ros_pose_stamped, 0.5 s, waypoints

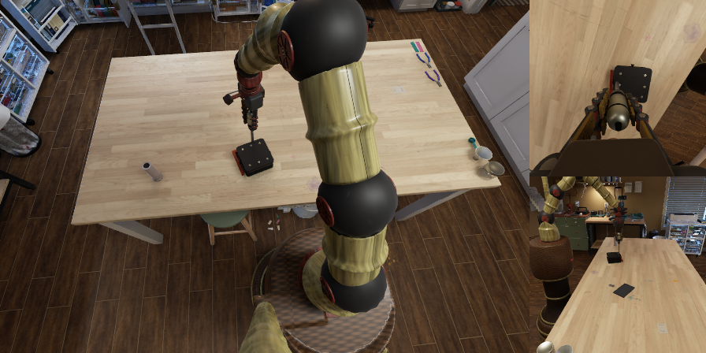R 622 185 233, 2 2 -100, -91 -41 -2, 32. Base. Camera 40 189 990, 41 -4 -91, -9 -100 0
pose: {position: {x: 0.6221, y: 0.1855, z: 0.2334}, orientation: {x: -0.840, y: 0.543, z: -0.001, w: 0.013}}
gripper: {position: 0.0317}
base: {forward: 0.0000, left: 0.0000, turn_left: 0.000}

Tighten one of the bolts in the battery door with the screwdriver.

pose: {position: {x: 0.6144, y: 0.1898, z: 0.2327}, orientation: {x: -0.840, y: 0.543, z: -0.001, w: 0.013}}
gripper: {position: 0.0000}
